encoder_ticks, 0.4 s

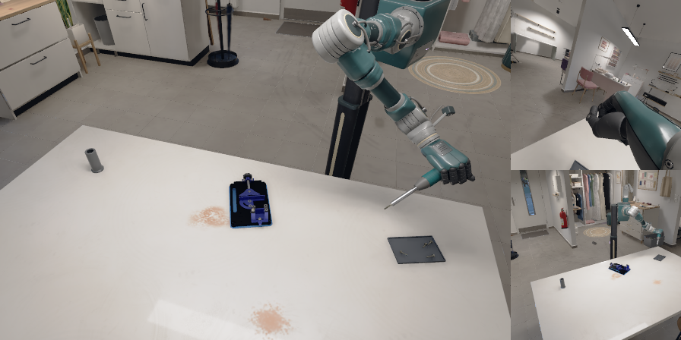R joints -7 106 -35 131 -20 -49 147, 461 -363 260, 53 12 -84, 78 -46 42, 0, tips 35 65 102, 20 39 67, 6 35 70, -9 29 67, -21 29 67. Torso joints 774. Base. Camera 548 -1209 886, -55 51 -66, 68 73 0
1972,3252,1649,3538,1826,1496,3716,0,35,65,102,20,39,67,6,35,70,-9,29,67,-21,29,67,774,0,0,2048

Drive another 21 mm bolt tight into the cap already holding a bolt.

2349,3424,1240,3555,1629,1690,3988,0,35,67,101,20,45,57,5,43,56,-11,43,52,-21,39,45,772,0,0,2047
